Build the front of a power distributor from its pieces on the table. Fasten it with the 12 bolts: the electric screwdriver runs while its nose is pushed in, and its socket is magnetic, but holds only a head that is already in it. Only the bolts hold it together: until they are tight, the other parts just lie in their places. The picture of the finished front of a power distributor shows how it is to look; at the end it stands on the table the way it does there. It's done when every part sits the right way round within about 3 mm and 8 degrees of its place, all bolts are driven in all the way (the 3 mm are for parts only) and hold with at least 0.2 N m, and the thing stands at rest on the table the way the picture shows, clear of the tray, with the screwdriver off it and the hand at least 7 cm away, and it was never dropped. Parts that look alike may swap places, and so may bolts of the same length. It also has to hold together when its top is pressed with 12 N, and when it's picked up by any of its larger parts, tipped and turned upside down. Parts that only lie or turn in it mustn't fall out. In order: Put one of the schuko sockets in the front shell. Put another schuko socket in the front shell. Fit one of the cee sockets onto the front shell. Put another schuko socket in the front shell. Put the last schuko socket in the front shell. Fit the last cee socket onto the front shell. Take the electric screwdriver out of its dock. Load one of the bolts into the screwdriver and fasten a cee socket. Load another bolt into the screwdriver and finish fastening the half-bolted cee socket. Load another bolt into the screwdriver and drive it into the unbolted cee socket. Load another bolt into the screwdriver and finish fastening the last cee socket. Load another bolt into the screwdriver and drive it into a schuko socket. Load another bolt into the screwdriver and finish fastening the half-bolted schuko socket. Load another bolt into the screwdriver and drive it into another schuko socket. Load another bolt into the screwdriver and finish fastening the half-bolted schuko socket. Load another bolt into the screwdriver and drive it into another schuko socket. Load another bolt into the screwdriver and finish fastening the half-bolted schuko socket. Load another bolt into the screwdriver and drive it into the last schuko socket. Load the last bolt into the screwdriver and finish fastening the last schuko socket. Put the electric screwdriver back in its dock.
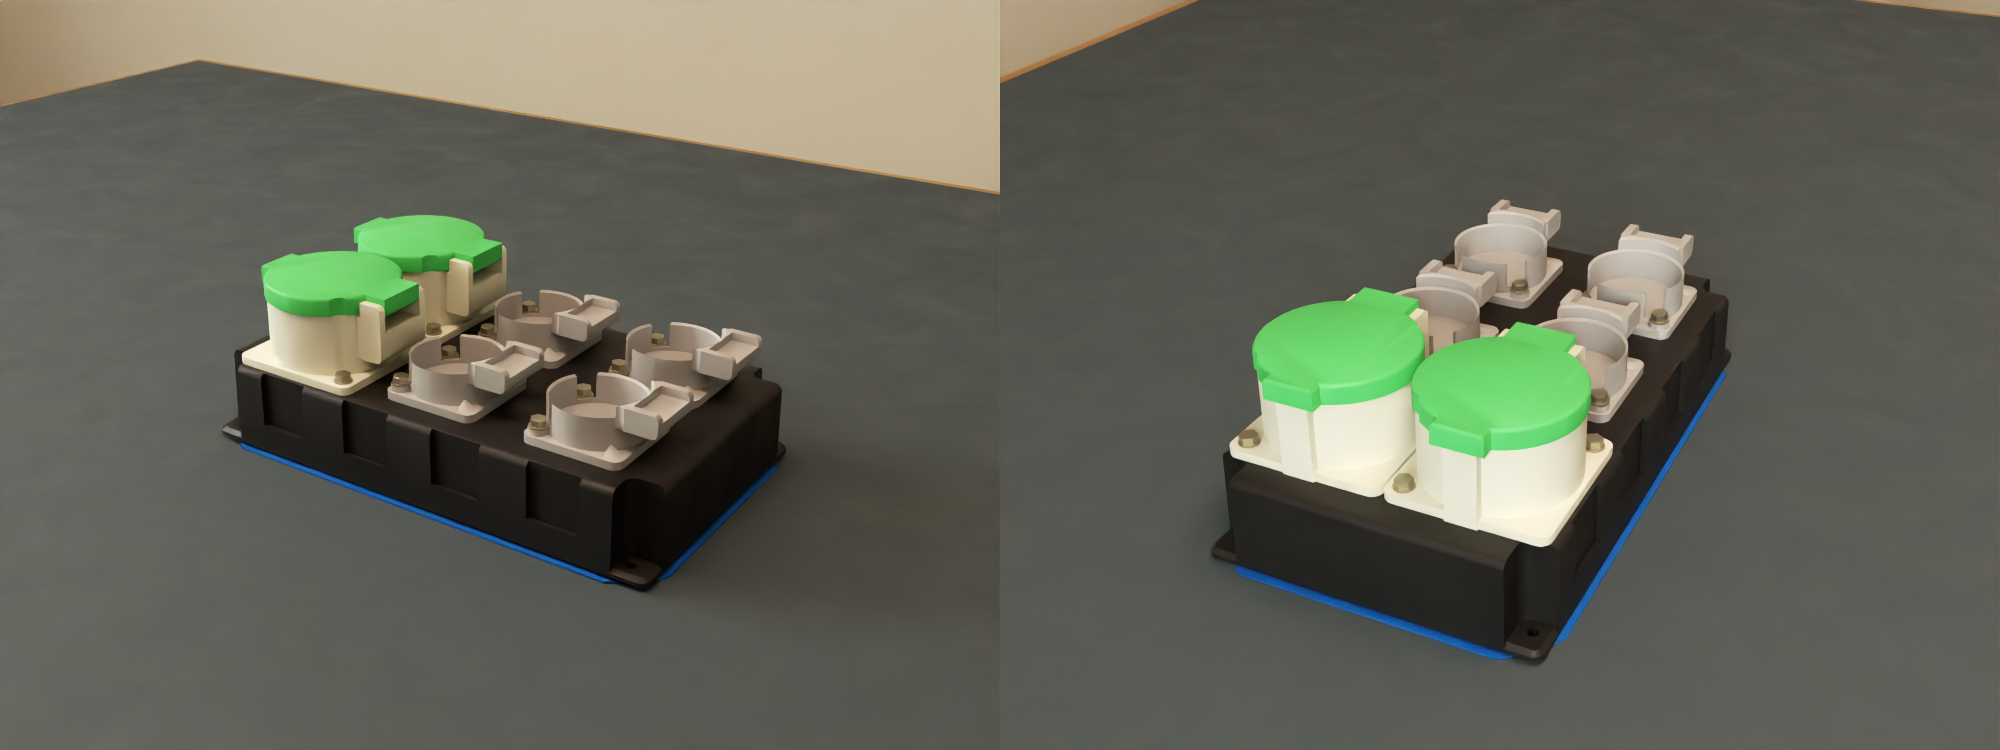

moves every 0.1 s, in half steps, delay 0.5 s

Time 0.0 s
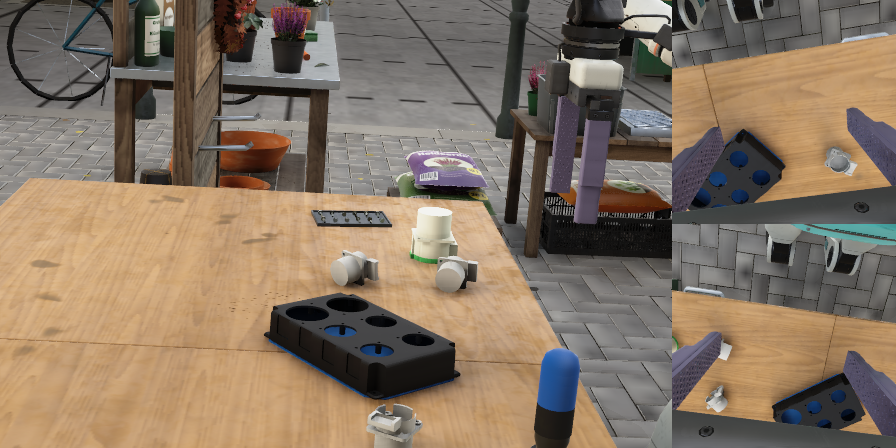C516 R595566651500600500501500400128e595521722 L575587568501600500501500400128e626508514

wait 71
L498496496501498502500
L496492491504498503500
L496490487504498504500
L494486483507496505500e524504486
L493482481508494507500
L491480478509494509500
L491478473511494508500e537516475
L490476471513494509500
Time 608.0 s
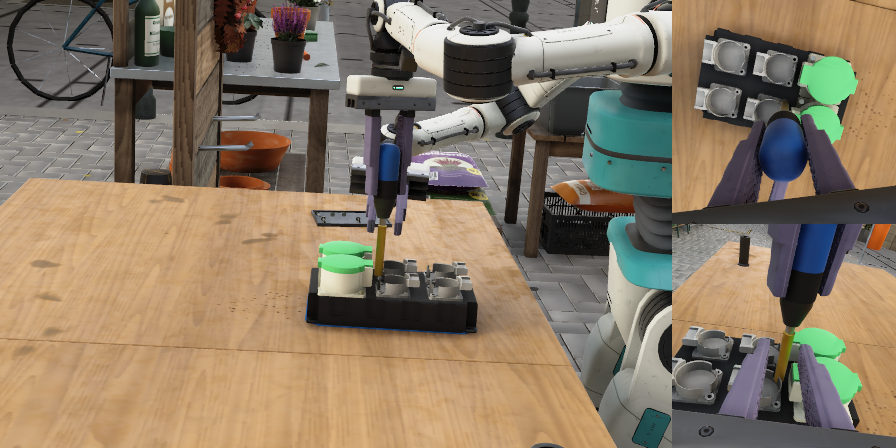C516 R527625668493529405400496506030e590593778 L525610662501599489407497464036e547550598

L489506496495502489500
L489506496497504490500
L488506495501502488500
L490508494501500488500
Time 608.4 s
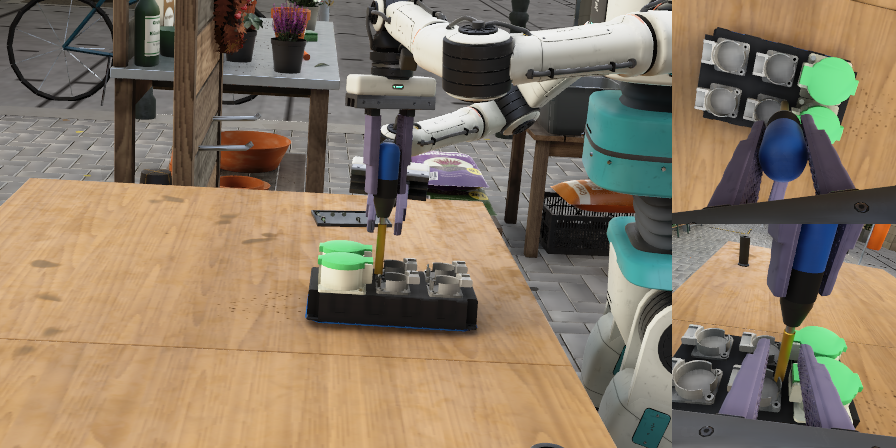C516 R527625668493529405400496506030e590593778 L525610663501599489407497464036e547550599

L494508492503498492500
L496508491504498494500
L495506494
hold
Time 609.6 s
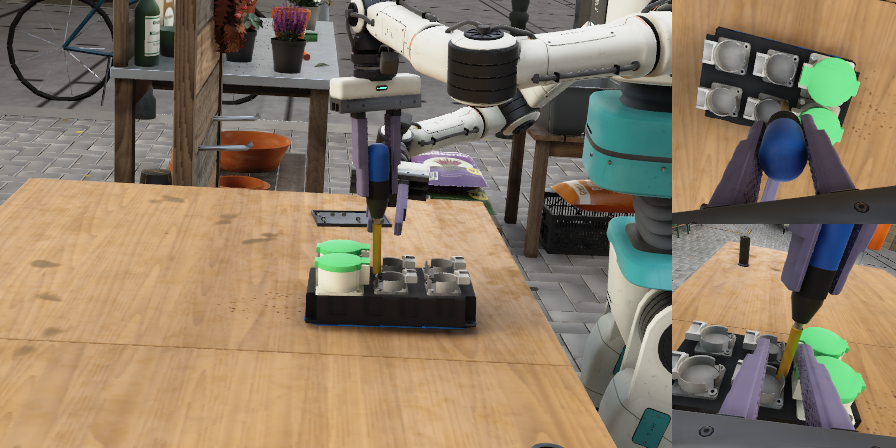C516 R527625668493529405400496506030e590593778 L522610660509600495407507465036e548551596

hold
hold
hold
hold
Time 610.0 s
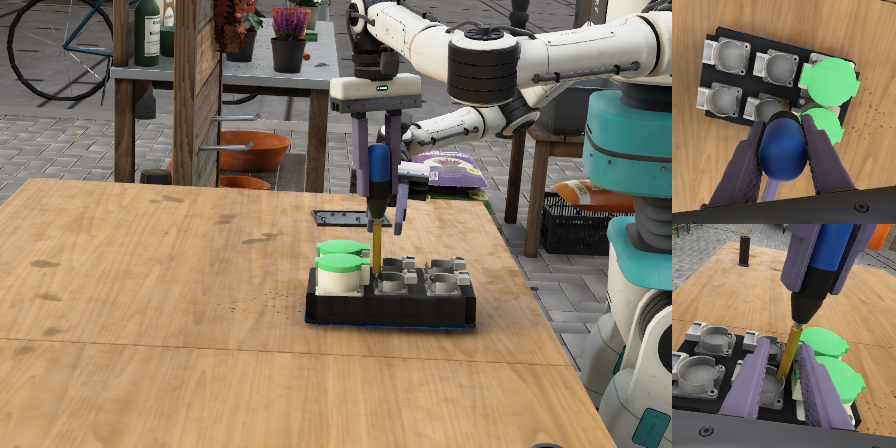C516 R527625668493529405400496506030e590593778 L522610660509600495407507465036e548551596

hold
hold
hold
hold
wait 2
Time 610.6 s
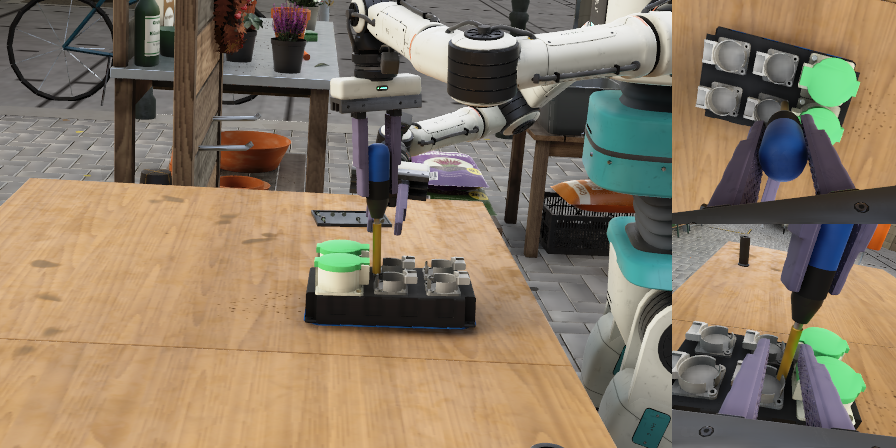C516 R527625668493529405400496506030e590593778 L522610660508600495407506465036e548551596

hold
hold
hold
hold
hold
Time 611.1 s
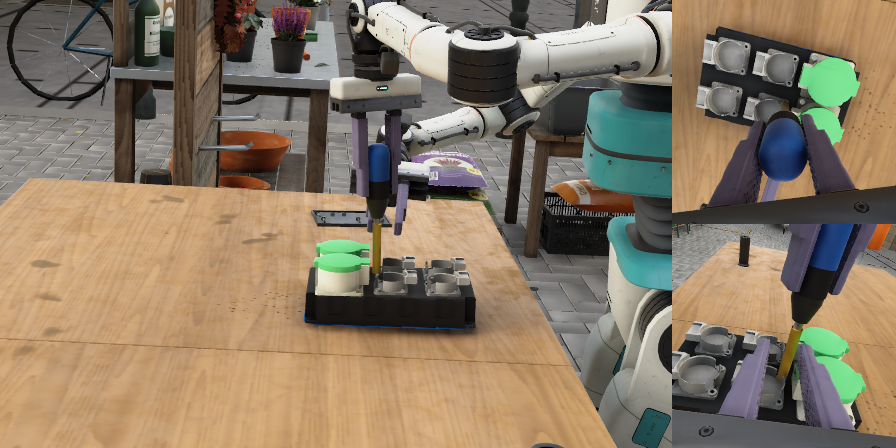C516 R527625668493529405400496506030e590593778 L522610660509600496407506465036e548551596

hold
hold
hold
hold
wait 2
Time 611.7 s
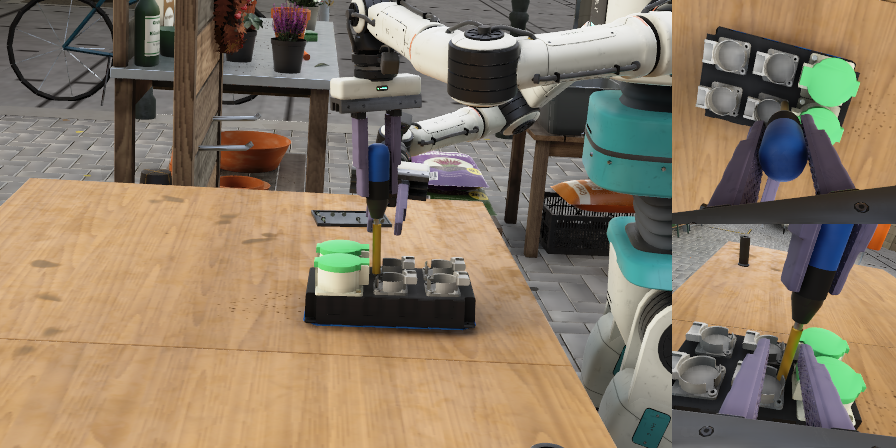C516 R527625668493529405400496506030e590593778 L522610660508600496407506465036e548551596

hold
hold
hold
hold
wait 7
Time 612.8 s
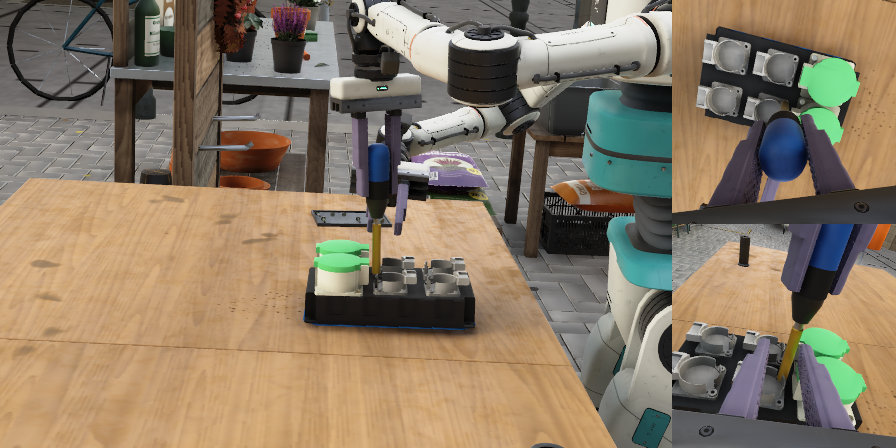C516 R527625668493529405400496506030e590593778 L522610660508600496407506465036e548551596

hold
hold
hold
hold
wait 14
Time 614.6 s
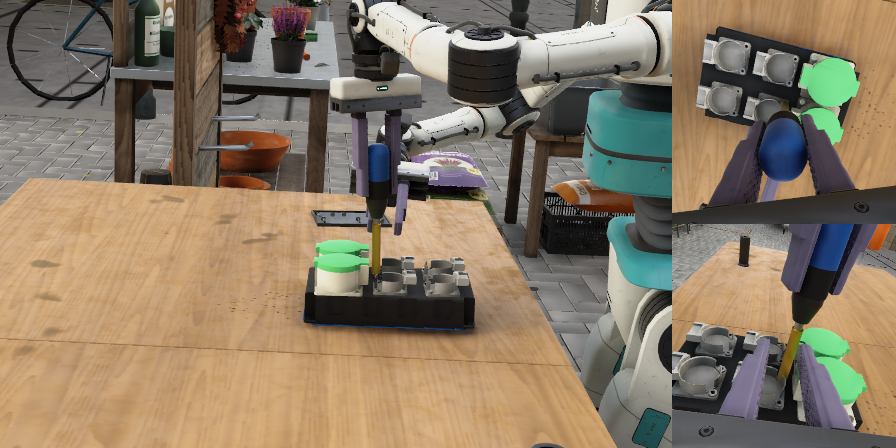C516 R527625668493529405400496506030e590593778 L522610660508600496407506464036e548551596

hold
hold
hold
hold
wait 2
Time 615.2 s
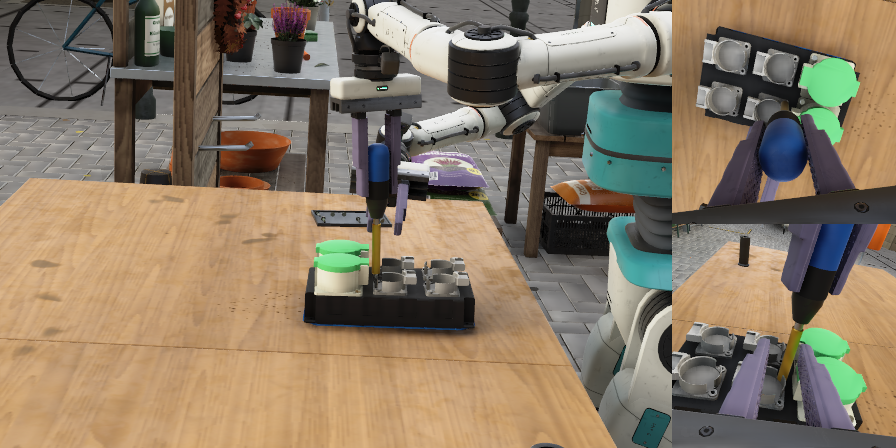C516 R527625668493529405400496506030e590593778 L522610660508600496407506464036e548551596

hold
hold
hold
hold
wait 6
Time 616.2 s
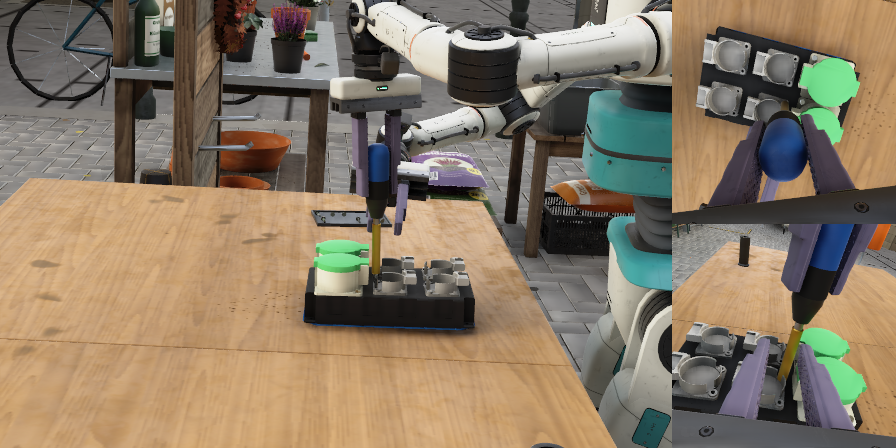C516 R527625668493529405400496506030e590593778 L522610660508600496407506464036e548551596

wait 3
L502504499498500496500
L505504497499500498500
L505504497499500498500
L507504496500502500500
L509504496501500502500
L509504496501500502500
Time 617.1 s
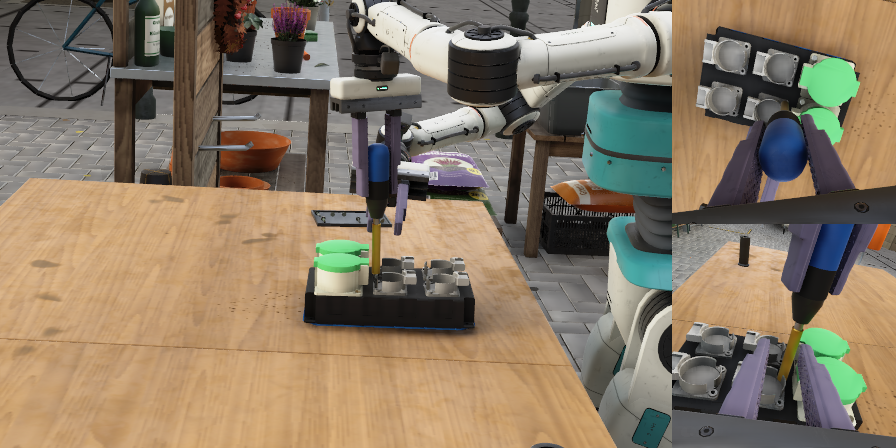C516 R527625668493529405400496506030e590593778 L522610660508600496407506464036e548551596

L509506496503500501500e506496486
L508504494504500503500
L509502496502500504500
L507504496501500502500
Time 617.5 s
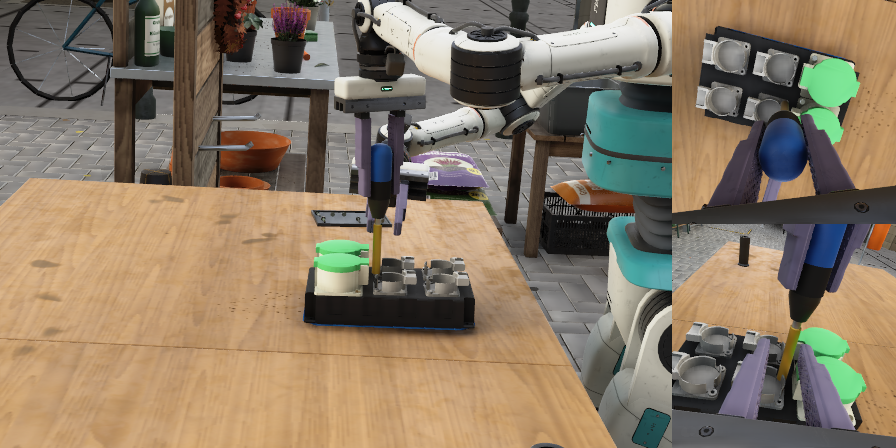C516 R527625668493529404400496506030e590593778 L523609660506600497406504465036e549551593

L505504497500500500500
L503504496500500500500
hold
hold
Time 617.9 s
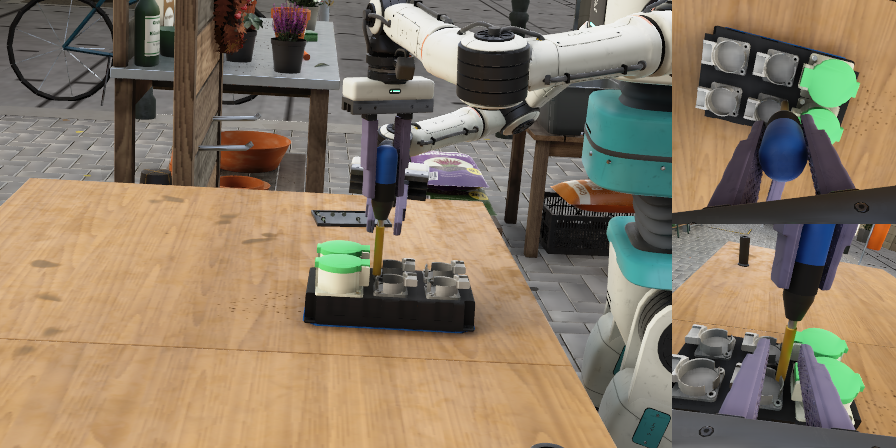C516 R527625668493529404400496506030e590593778 L524610659502600500406502465036e551550589

L502502499
hold
hold
hold
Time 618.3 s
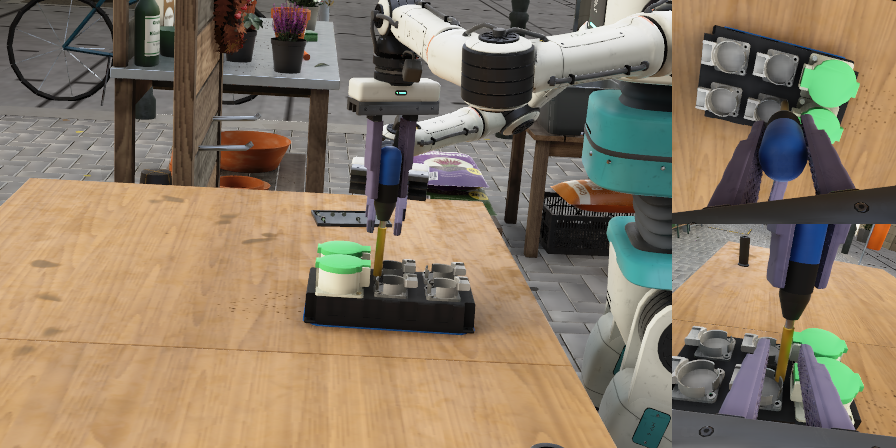C516 R527625668493529404400496506030e590593778 L525610659499600501406500465036e552551588

hold
hold
hold
hold
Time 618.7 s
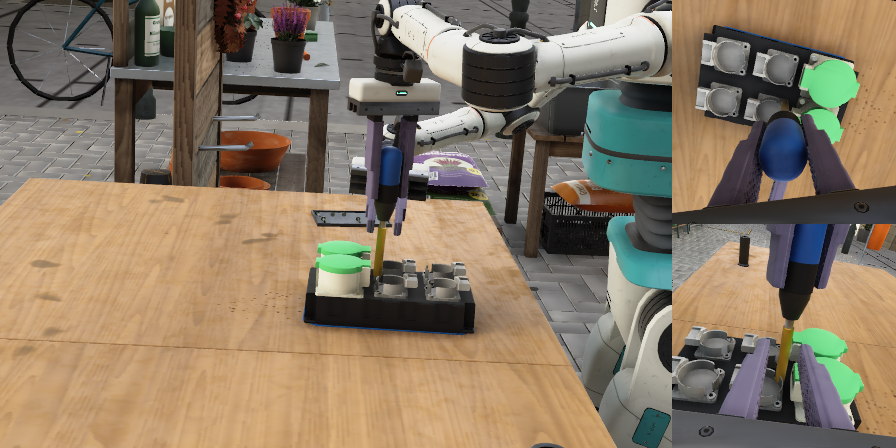C516 R527625668493529404400496506030e590593778 L525610659499600501406500465036e552551588

hold
hold
hold
hold
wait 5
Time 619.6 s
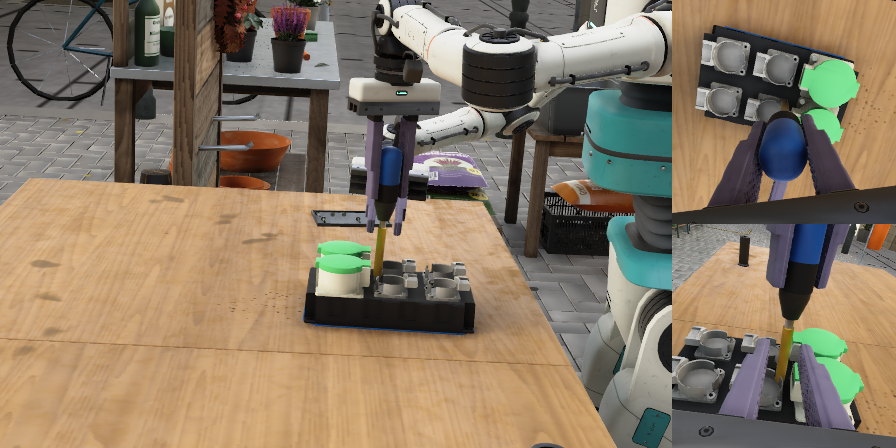C516 R527625668493529404400496506030e590593778 L525610659499600501406500465036e552551588

hold
hold
hold
hold
hold
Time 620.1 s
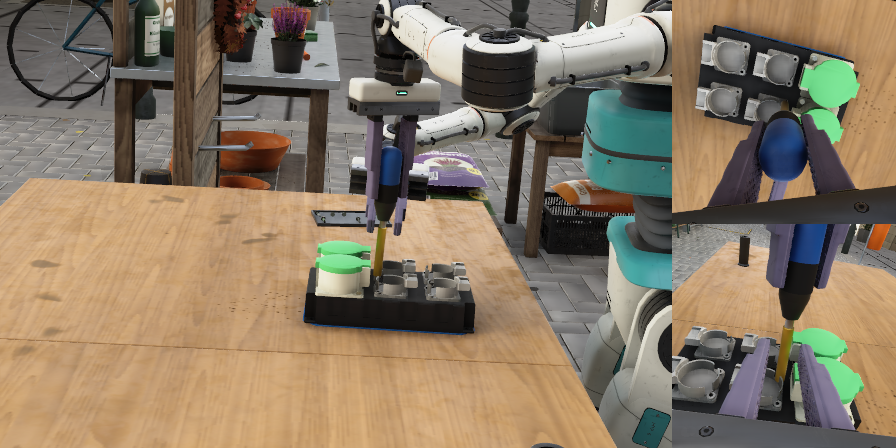C516 R527625668493529404400496506030e590593778 L525610659499600501406500465036e552551588

hold
hold
hold
hold
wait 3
